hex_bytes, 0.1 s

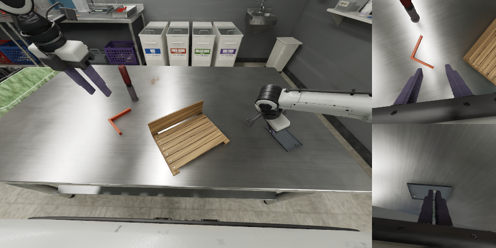R 398 456 339, 56 82 14, -23 -1 97, 6. L -316 274 377, 5 98 20, 98 -1 -20, 56. Base. Head 2 51. Camera 529, 0 78 63, 100 0 0

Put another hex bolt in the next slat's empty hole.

8E986C760803929811FFF8008008008008008008FC800800800800800
